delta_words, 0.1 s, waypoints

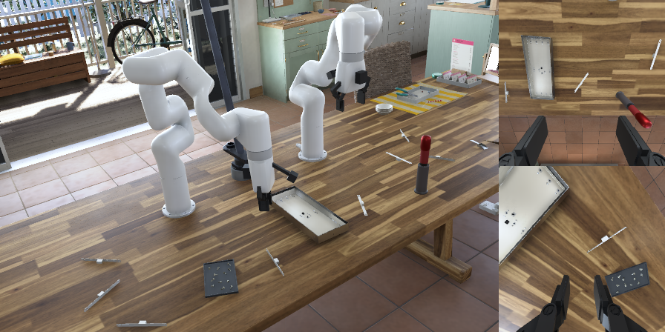R -15 747 1209, 3 100 -7, -24 -6 -97, 34. L 296 550 1469, 0 100 0, 83 0 55, 89. Camera 920, -4 46 89, 100 8 0

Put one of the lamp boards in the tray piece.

R right 9 down 30 near 33 tipaway 2 cw 21 L right 0
